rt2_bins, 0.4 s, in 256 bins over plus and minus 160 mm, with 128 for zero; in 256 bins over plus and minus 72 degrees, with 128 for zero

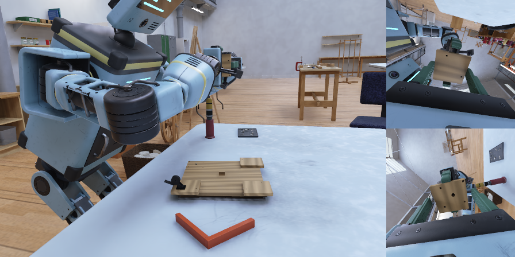R 430 101 350, 0 100 0, -1 0 -100, 95. L 429 121 350, -1 -100 0, 100 -1 0, 73. Base. Camera 647 -889 385, -30 92 -24, 95 30 -4

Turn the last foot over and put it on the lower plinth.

0 128 112 127 127 126 128 34 127 136 131 130 127 128 108 128 128 128
